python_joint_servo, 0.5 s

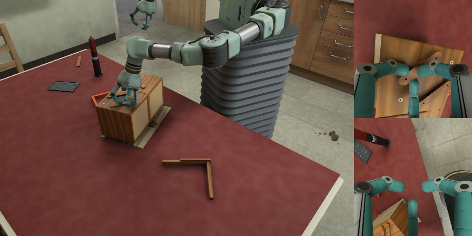R joints 125 59 -125 126 -126 93 62, 453 -334 289, 29 -17 -94, -86 40 -33, 34, tips 0 -25 133, 21 13 133, -22 12 132. L joints 84 24 -91 71 -134 86 24, 676 160 171, 32 0 -95, 95 -1 32, 18, tips 0 16 131, 16 -7 131, -15 -7 131. Torso joints 399. Base. Camera 830 1128 835, -29 -74 -61, -93 37 -1
right.servo_j([2.186, 1.025, -2.178, 2.204, -2.193, 1.629, 1.088])
right.gripper.move(0.034)
right.move_thumb(0.000, -0.025, 0.133)
right.move_index(0.021, 0.013, 0.133)
right.move_middle(-0.022, 0.012, 0.132)
left.servo_j([1.459, 0.427, -1.582, 1.232, -2.331, 1.494, 0.412])
left.gripper.move(0.018)
left.move_thumb(0.000, 0.016, 0.131)
left.move_index(0.016, -0.007, 0.131)
left.move_middle(-0.015, -0.007, 0.131)
torso.move(0.399)
base.move(0.000, 0.000, 0.000)

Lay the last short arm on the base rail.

right.servo_j([2.186, 1.025, -2.178, 2.203, -2.192, 1.629, 1.087])
right.move_thumb(0.000, -0.024, 0.133)
right.move_index(0.021, 0.013, 0.132)
left.servo_j([1.458, 0.425, -1.582, 1.228, -2.330, 1.493, 0.411])
left.gripper.move(0.034)
left.move_thumb(0.000, 0.023, 0.133)
left.move_index(0.022, -0.014, 0.133)
left.move_middle(-0.022, -0.014, 0.133)
